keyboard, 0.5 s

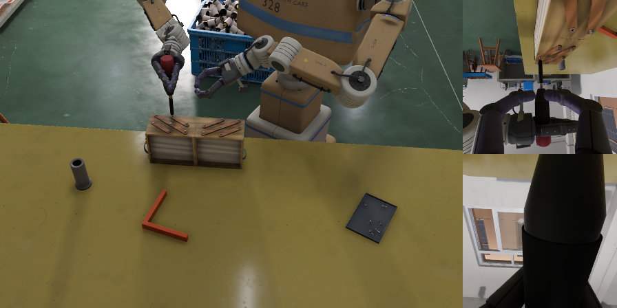R -181 721 999, -9 0 -100, 100 1 -9, 0, tips 0 24 142, 0 31 158. L -96 799 1081, -86 50 -9, 10 0 -99, 12, tips 0 14 130, 0 -14 131. Base. Camera 1781, 1 70 71, 100 -1 0

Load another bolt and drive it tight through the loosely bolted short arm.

R> f3 s1 thumb 0 0 1
